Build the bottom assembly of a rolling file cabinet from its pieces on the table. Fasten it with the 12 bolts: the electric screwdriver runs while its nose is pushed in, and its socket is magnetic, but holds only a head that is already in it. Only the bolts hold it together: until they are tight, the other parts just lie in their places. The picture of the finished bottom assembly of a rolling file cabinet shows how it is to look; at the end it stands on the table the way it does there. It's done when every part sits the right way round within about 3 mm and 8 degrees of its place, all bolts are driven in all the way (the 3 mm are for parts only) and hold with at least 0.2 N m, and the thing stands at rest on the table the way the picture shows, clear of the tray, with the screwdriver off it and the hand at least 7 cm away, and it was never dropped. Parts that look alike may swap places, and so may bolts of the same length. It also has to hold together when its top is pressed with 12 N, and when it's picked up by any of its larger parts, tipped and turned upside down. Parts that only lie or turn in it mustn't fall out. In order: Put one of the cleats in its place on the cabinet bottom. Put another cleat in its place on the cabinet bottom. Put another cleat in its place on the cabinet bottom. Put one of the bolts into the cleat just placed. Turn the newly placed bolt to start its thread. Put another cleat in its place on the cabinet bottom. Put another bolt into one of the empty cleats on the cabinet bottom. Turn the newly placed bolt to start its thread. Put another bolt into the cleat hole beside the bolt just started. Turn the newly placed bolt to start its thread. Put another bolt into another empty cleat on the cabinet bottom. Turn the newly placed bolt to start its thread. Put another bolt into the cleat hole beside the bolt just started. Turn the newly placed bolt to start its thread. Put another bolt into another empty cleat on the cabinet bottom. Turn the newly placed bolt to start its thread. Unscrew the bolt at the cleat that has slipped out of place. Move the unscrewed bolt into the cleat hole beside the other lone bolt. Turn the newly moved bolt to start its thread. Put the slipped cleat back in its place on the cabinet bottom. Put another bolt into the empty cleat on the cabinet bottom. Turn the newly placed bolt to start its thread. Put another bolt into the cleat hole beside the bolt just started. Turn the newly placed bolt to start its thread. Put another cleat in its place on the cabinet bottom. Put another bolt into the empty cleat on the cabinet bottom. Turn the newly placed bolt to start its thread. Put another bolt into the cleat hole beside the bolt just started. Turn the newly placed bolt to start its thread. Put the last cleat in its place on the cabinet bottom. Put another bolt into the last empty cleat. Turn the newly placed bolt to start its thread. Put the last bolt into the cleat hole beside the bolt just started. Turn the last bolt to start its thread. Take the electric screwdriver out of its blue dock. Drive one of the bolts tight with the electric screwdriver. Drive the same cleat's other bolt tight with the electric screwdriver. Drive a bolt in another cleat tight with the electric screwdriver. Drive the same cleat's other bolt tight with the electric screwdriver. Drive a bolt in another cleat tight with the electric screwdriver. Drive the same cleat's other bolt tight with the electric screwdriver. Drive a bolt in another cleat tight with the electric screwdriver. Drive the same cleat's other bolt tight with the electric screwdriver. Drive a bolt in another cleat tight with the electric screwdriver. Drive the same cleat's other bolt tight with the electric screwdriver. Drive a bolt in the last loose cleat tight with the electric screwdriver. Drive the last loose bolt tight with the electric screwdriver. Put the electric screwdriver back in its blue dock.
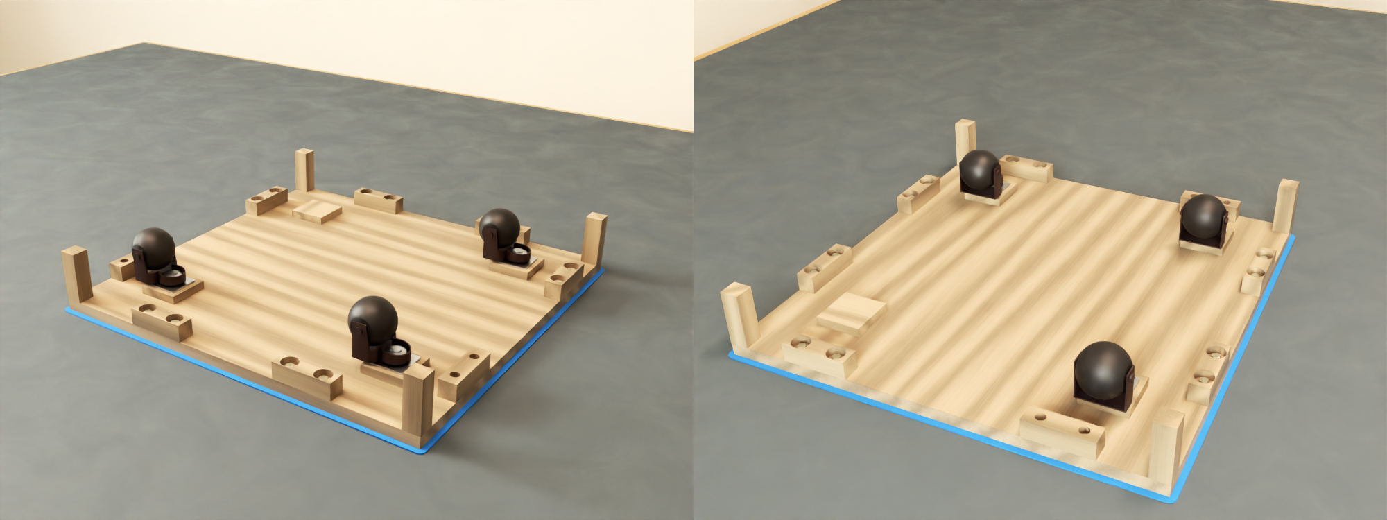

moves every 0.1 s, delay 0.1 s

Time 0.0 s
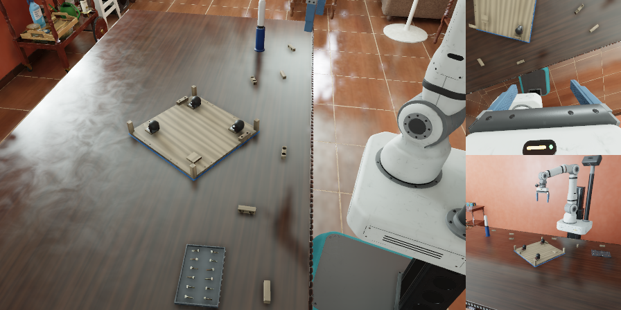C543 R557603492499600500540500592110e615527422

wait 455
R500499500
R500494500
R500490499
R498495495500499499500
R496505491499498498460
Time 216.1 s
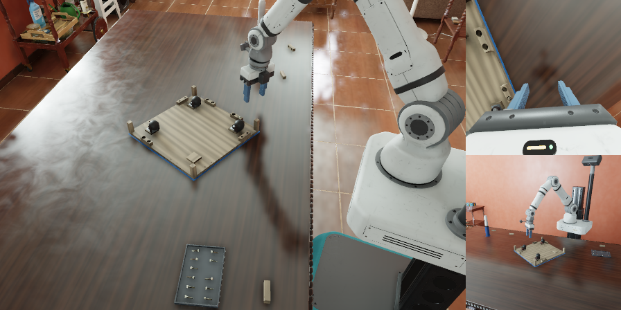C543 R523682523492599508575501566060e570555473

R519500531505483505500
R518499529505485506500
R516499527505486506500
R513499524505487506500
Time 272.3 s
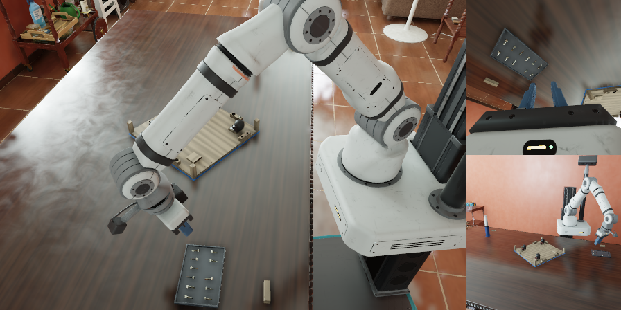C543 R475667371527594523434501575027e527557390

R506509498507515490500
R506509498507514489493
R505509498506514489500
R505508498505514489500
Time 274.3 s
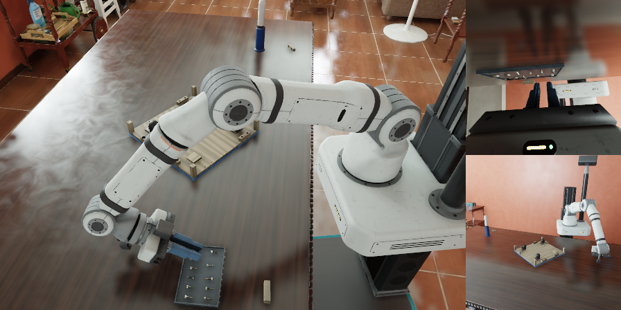C543 R484685365586550492509501600013e500596392

hold
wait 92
R499500500500501500500
R496501498
R491501496500502500500
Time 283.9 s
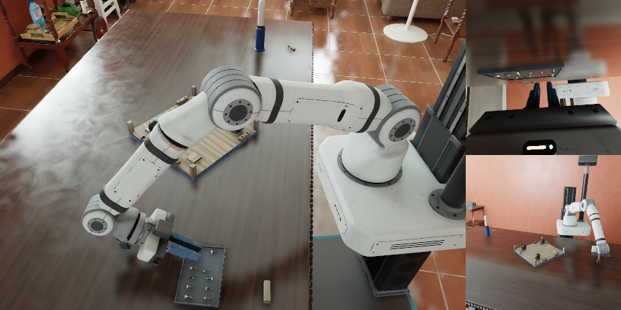C543 R483685365586551491510501600013e500596392

R487502493500503499500
R486502492500503499500
R487503493500503500500
R489502494
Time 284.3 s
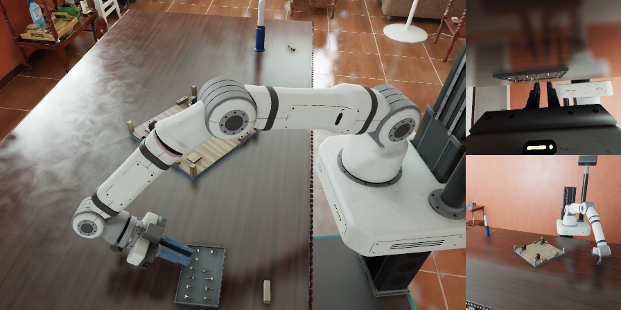C543 R477686362586550488514500599013e498603392

R491502496500502500500
R494502497
hold
hold
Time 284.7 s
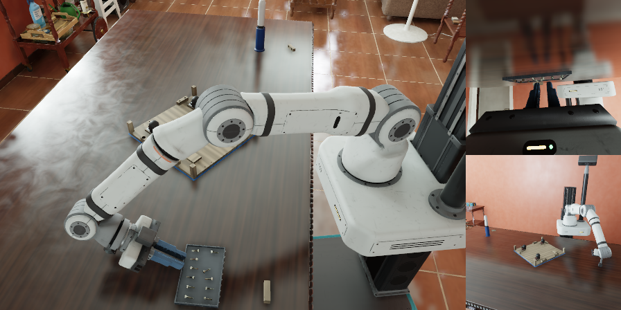C543 R474686361586550486516500599013e497606392

hold
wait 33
R502500499
R503500499500499500500
R505501499
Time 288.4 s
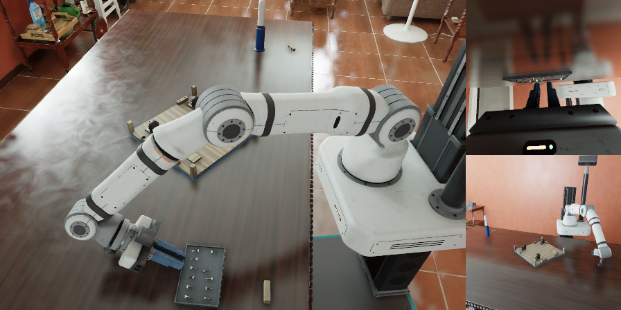C543 R475687360586550486516500599013e498606391

R505501500499498500500
R505501500
R505501499500498500500
R506501499
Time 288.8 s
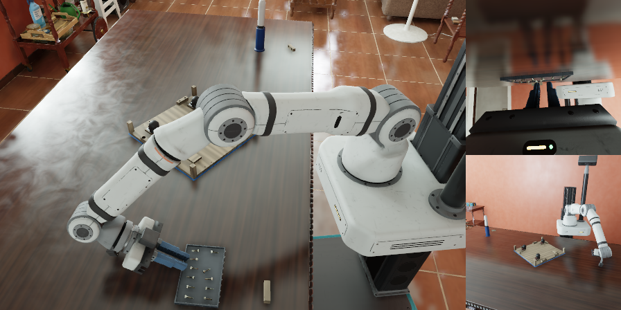C543 R477687360586550488513501599013e498605391

R506501499500499501500
R505502500500499501500
R504503500500499500500
R503504500
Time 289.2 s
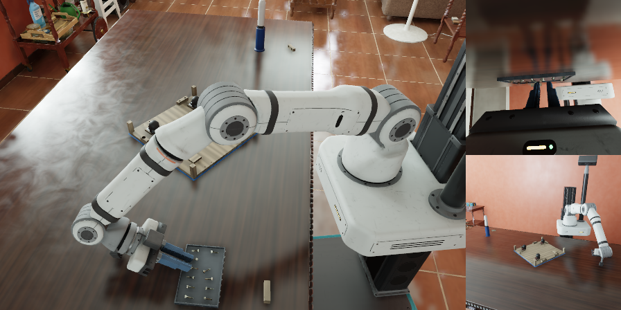C543 R479688360586550489511501599013e499603390

R502504500
R501503500
R500502499
R500501500
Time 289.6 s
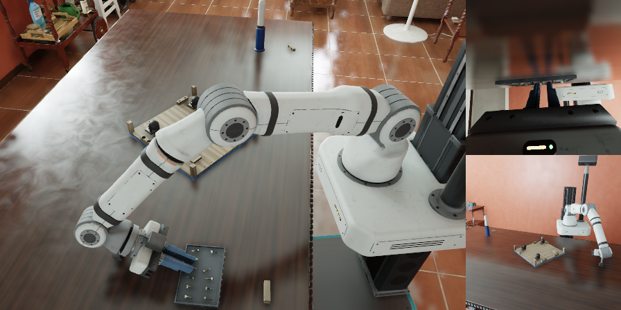C543 R480690360586550490511501599013e499604390

R500501500
R500501500
R500501500
R500501500
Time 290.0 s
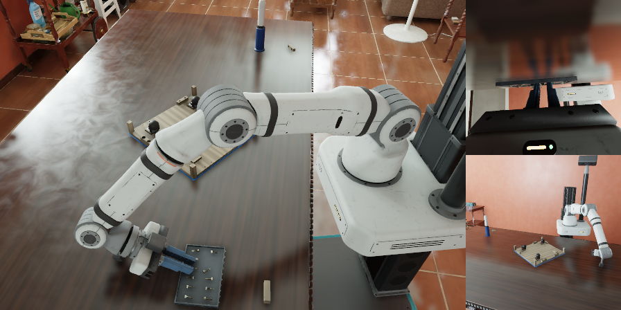C543 R479690360586550490511501599013e499605389

R500502500
hold
R500500500
hold
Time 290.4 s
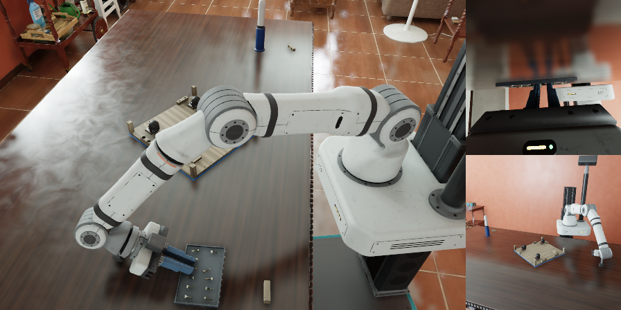C543 R479690360586550490511501599013e498605389

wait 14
R500500500500500500495
hold
hold
R501500500500500500497
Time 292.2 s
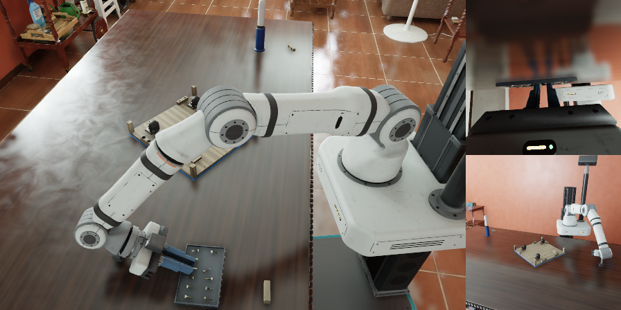C543 R479690360586550490511501599009e498605390

hold
R500500500500500500497
hold
R500500500500500500504
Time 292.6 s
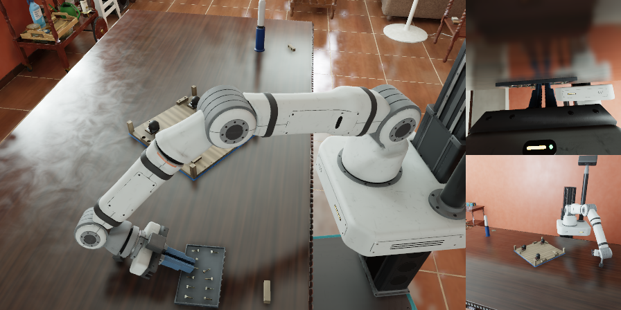C543 R479690360586550490511501599006e498605390

hold
hold
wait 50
R500496501
R500490501
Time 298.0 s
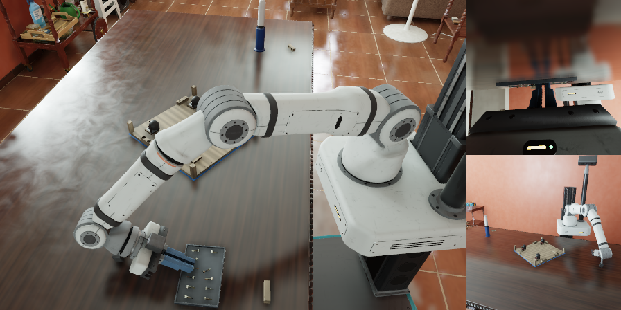C543 R479690360586550490511501599005e498605390

R498487506500498503500
R495488515501496506500
R491490525501494509500
R489492532500492511500
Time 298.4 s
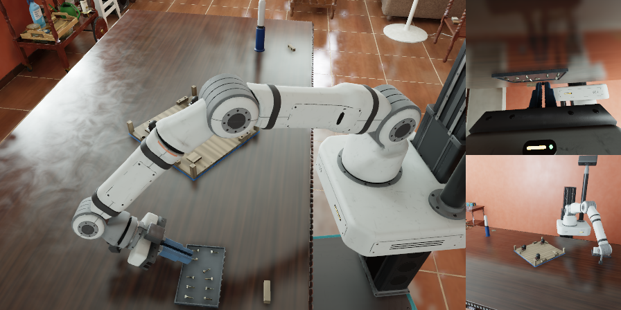C543 R478685364583555493508501600005e499599391

R486493537500491513500
R484494541500490515500
R483494543499489516500
R483494543499489516500
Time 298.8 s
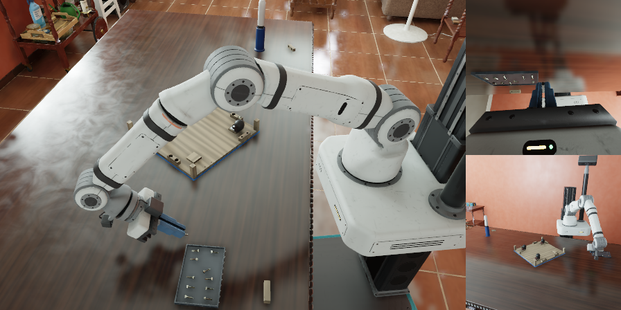C543 R472683381571570503494502600005e502588397

R483494543499489516500
R483495543498489516500
R483494542497489516500
R484493541496490516500
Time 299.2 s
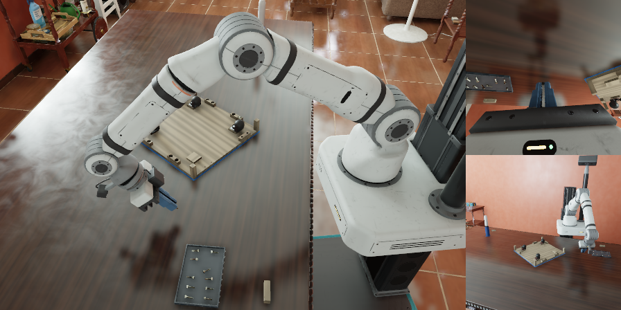C543 R464681399552585510478502597005e506576405

R484492540495490515500
R484491540495489515500
R483492541495489515500
R482492541494490515500
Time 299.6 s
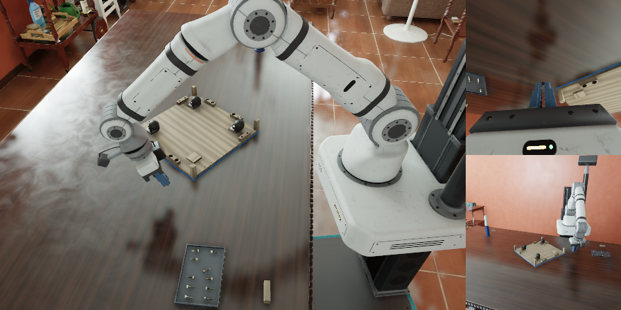C543 R456677419527596510460502592005e514563417

R482492540493490514500
R482492538493489514500
R484492538493489514500
R485493539492490513500
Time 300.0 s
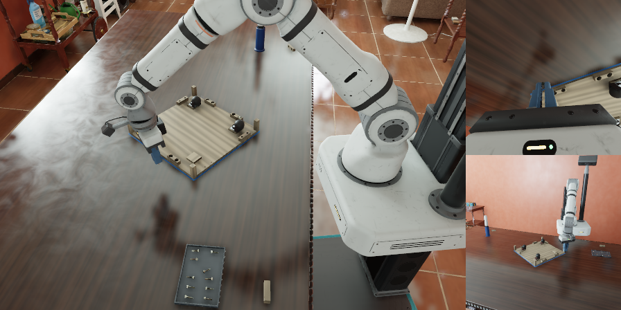C543 R449674436505600502446501584005e518558428

R485493540491490513500
R484492540491490513500
R484493538491490512500
R485496535491490511500
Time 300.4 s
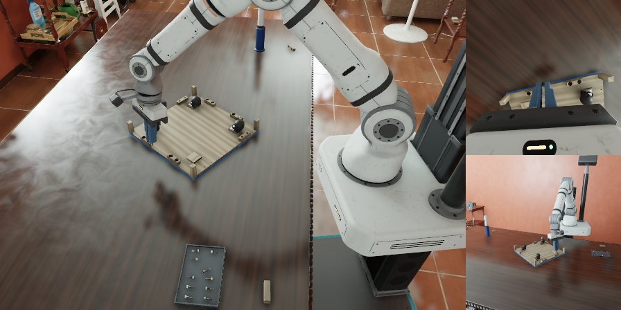C543 R442671453488598488434501575005e521558440

R486498530491491510500
R488499527492492508500
R491502522494494506500
R493506517495495505500
